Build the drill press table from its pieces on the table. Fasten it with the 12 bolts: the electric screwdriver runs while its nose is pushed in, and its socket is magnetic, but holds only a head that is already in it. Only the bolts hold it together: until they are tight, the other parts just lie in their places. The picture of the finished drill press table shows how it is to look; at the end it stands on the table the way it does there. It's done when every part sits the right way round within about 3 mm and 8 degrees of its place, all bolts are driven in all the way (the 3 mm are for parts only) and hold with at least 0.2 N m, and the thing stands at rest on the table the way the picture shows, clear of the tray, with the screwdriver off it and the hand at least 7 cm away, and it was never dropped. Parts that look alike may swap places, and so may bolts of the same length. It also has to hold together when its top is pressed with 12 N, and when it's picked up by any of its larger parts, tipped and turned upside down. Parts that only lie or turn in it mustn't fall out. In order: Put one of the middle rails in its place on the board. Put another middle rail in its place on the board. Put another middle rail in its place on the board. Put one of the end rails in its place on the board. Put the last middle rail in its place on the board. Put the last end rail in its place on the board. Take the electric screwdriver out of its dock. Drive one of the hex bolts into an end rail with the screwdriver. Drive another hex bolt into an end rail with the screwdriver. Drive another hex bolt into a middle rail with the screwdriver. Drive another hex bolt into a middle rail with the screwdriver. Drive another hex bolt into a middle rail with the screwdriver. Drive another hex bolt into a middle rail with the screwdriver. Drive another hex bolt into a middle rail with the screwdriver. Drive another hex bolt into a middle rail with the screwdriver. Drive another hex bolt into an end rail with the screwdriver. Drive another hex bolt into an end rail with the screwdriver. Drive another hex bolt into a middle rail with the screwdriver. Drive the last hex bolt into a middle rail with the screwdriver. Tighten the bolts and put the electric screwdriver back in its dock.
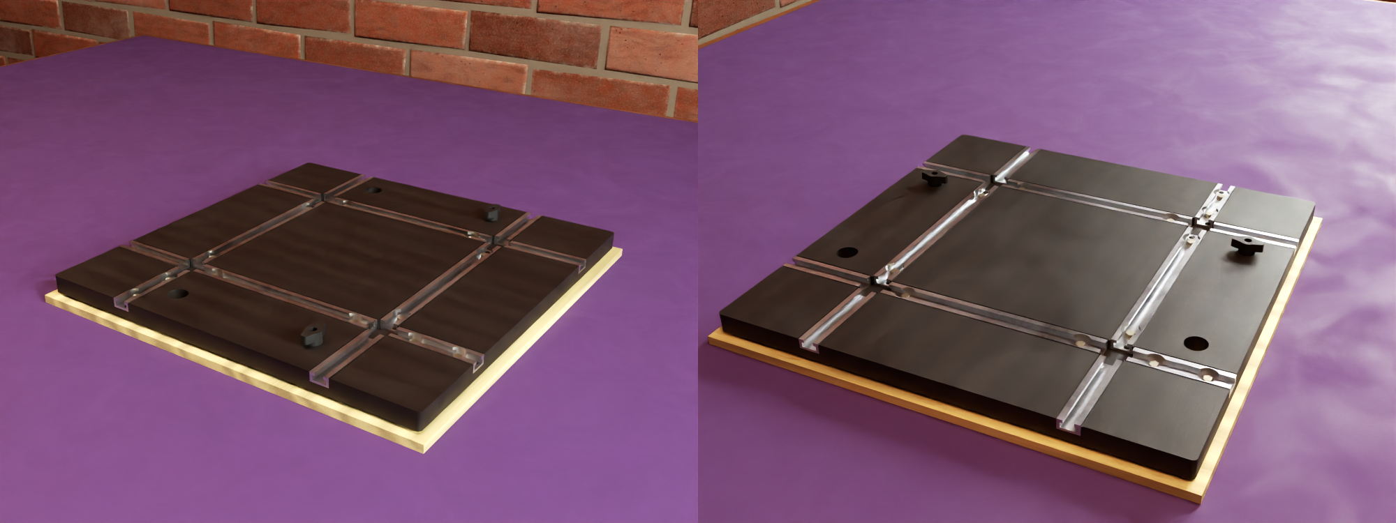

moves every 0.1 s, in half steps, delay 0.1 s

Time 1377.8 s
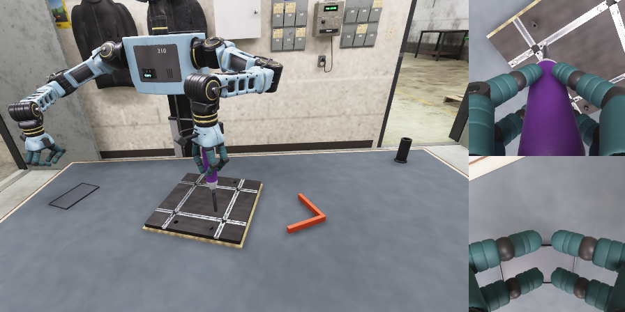C527 R316609462499600500536501593006t519489609i519511609m481511609r481489609e306546537 L480585397499600502433498575008t520512629i519488629m481490629r481512629e526534459

hold
hold
hold
hold
hold
hold
hold
hold
hold
hold
hold
hold
hold
hold
Lt499488494
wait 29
Li501518491m501517491
Li501518491r501483493
Li501518491
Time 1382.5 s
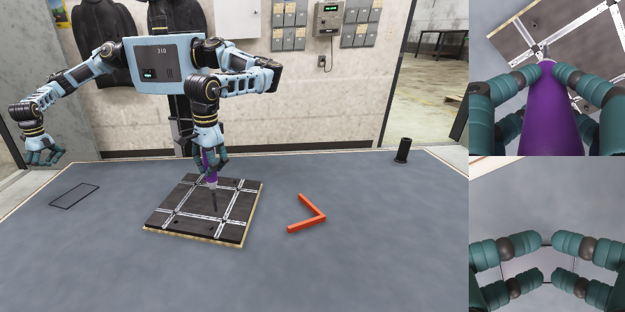C527 R316609462499600499536501593006t519489609i519511609m481511609r481489609e306546537 L480585397499600502433498575008t520512629i519488629m481491628r481512629e525534459

Li501518491m501517491
Li501518491m501517491r501483492
Li501518491m501517491r501483492
Li501518491m501517491r501483492
Li501518491m501517491r501483492
Lt498488495i501518491m501517491r501483492
Li501518491m501517491r501483492
Li501518491m501517491r501483492
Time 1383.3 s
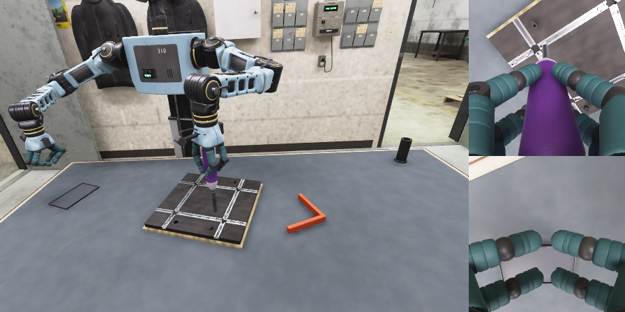C527 R316609462499600499536501593006t519489609i519511609m481511609r481489609e306546537 L480585397499600502433498575008t520512629i519488629m481490629r481512630e525534459

Li501518491m501517491r501483492
Li501518491m501517491r501483492
Li501518491m501517491r501483492
Li501518491m501517491r501483492
Li501518491m501517491r501483492
Li501518491m501517491r501483492
Li501518491m501517491r501483492
Li501518491m501517491r501483492
Li501518491m501517491r501483492
Li501518491m501517491r501483492
L502496502500506500500i501518491m501517491
L503496505500512500500i501518491m501517491
L505496505500522500500i501518491m501517491
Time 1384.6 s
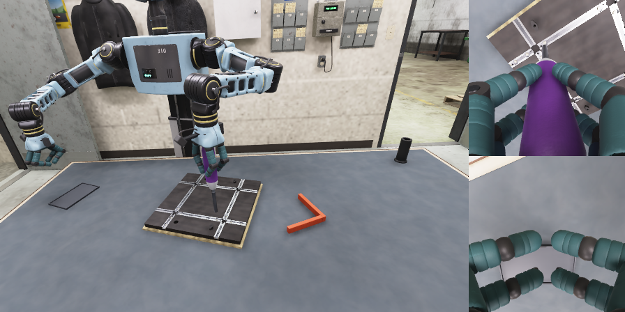C527 R316609462499600499536501593006t519489609i519511609m481511609r481489609e306546537 L480585397499600502435498576008t520512629i519488629m481490629r481512630e525534459

L509496508500532500500i501518491m501517491
L512496509500544502500i501518491m501517491e509490506
L514496511500554502500i501518491m501517491
L516494512500562502500i501518491m501517491
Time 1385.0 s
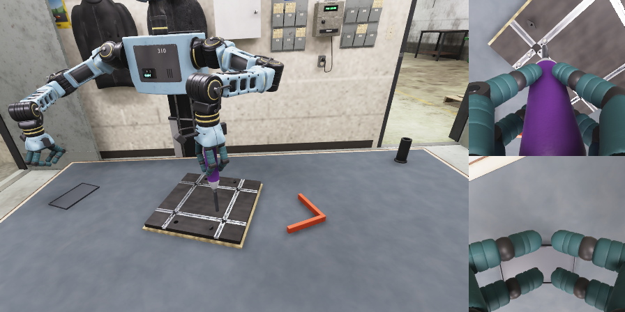C527 R316609462499600500536501593006t519489609i519511609m481511609r481489609e306545537 L481585398499600502451498587008t520512629i519488629m481490629r481512630e526534460

L518496512500564502500i501518491m501517491
L518496512500566502500i501518491m501517491
L518498512500566500500i501518491m501517491
L518500510500564500500i501518491m501517491
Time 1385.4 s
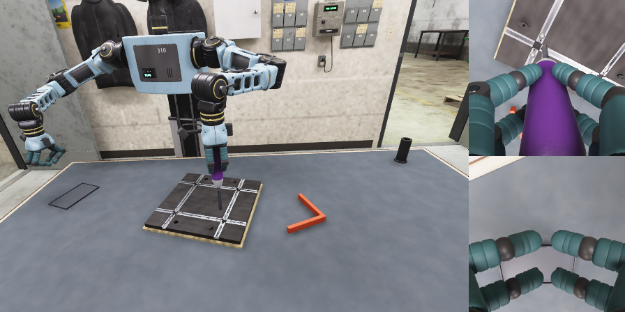C527 R316609462499600500536501593006t519489609i519511609m481511609r481489609e306545537 L484585400499600502486498599008t520512629i519488629m481490629r481512630e529532461

L516504510500558500500i501518491m501517491
L514512509500548502500i501518491m501517491
L511520508500538502500i501518491m501517491
L507524506500526502500i501518491m501516491
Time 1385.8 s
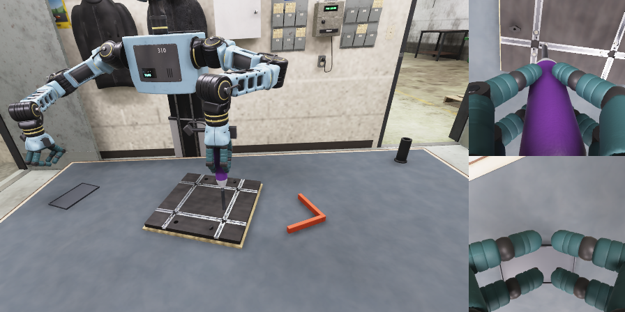C527 R316609462499600500536501593006t519489609i519511609m481511609r481489609e306545537 L486586402499600502518498598008t520512629i519488629m481490629r481512630e531532463

L505526505500516500500i501518491m501516491
L502522502i501518491m501516491
L500516502i501518491m501517491r501483491
Li501518491m501516491r501483491
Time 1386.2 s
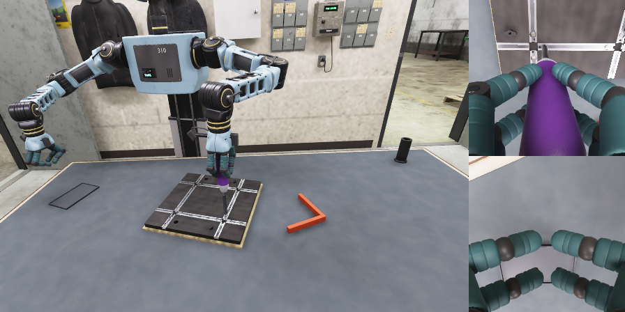C527 R316609462499600499536501593006t519489609i519511609m481511609r481489609e306545537 L487591402499600502527498596008t520512629i519488629m481490628r481512630e531533464

Li501518491m501516491
Li501518491m501516491r501483492
Li501518491m501517491r501483492
Li501518491m501517491r501483492
Li501518491m501517491r501483492
Li501518491m501516491r501483492
Li501518492m501516492r501483492
Li501518492m501517492r501483492
